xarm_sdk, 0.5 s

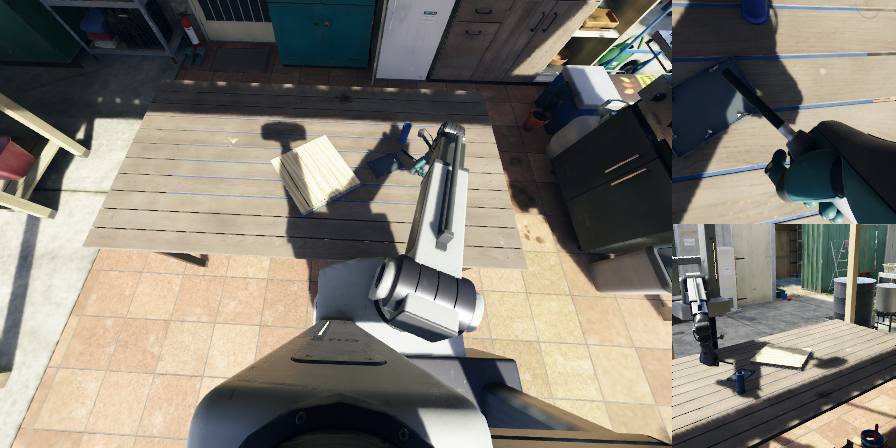R 550 -134 67, -50 55 -68, 47 -48 -74, 0, tips 35 65 102, 18 32 74, 5 29 74, -9 26 68, -19 27 70. Base. Camera 10 172 884, 36 1 -93, 3 -100 0
arm.set_servo_cartesian([549.9, -134.2, 66.9, -132.5, -1.1, 43.3])
arm.set_gripper_position(0)
arm.move_thumb(35.4, 65.3, 101.8)
arm.move_index(18.4, 32.0, 74.2)
arm.move_middle(5.1, 29.1, 73.9)
arm.move_ring(-8.7, 26.0, 68.5)
arm.move_little(-19.4, 27.3, 69.5)
base.move(0.0, 0.0, 0.0)

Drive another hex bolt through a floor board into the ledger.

arm.set_servo_cartesian([546.5, -93.9, 59.4, -118.8, 0.2, 25.7])
arm.move_thumb(34.2, 66.7, 101.1)
arm.move_index(19.6, 31.8, 74.0)
arm.move_middle(5.2, 29.1, 73.8)
arm.move_ring(-9.3, 28.0, 52.4)
arm.move_little(-17.9, 27.5, 47.6)
base.move(0.1, 0.1, 0.0)
